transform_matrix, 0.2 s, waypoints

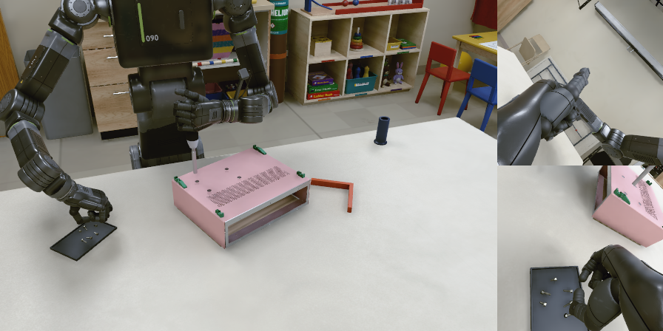R 373 -284 45, -6 -8 -100, -15 99 -7, 3, tips 17 34 106, 18 60 108, 7 44 74, -10 40 66, -21 39 60. L 308 -44 328, -53 -84 8, -85 52 -11, 0, tips 66 -95 80, 22 -43 78, 5 -36 72, -11 -34 70, -29 -48 78. Base. Camera 1390 -193 792, -81 27 -52, 32 95 0
right matrix: -0.987 -0.150 -0.057 0.373 -0.145 0.986 -0.077 -0.284 0.068 -0.067 -0.995 0.045; gripper: 0.003; thumb: 0.017 0.034 0.106; index: 0.018 0.060 0.108; middle: 0.007 0.044 0.074; ring: -0.010 0.040 0.066; little: -0.021 0.039 0.060
left matrix: -0.052 -0.845 -0.532 0.308 0.127 0.522 -0.843 -0.044 0.990 -0.112 0.081 0.328; gripper: 0.000; thumb: 0.066 -0.095 0.080; index: 0.022 -0.043 0.078; middle: 0.005 -0.036 0.072; ring: -0.011 -0.034 0.070; little: -0.029 -0.048 0.078
base: 0.000 0.000 0.000

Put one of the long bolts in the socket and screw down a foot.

right matrix: -0.988 -0.142 -0.055 0.374 -0.138 0.988 -0.071 -0.283 0.064 -0.063 -0.996 0.016; gripper: 0.004; thumb: 0.018 0.034 0.106; index: 0.018 0.060 0.107; middle: 0.007 0.043 0.074; little: -0.021 0.039 0.059
left matrix: -0.055 -0.845 -0.532 0.309 0.124 0.523 -0.843 -0.043 0.991 -0.113 0.076 0.328; thumb: 0.064 -0.095 0.081; index: 0.022 -0.044 0.075; middle: 0.005 -0.038 0.069; ring: -0.011 -0.035 0.067; little: -0.029 -0.049 0.077
